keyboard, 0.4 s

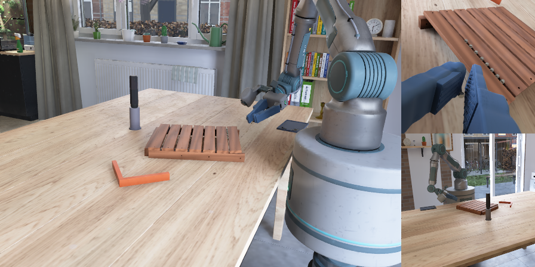R 191 322 1154, -66 44 -61, -69 -3 73, 5. Base. Camera 405, 1 32 95, 100 -3 0

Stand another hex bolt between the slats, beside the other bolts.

> a61 s70 k3 q23 z2
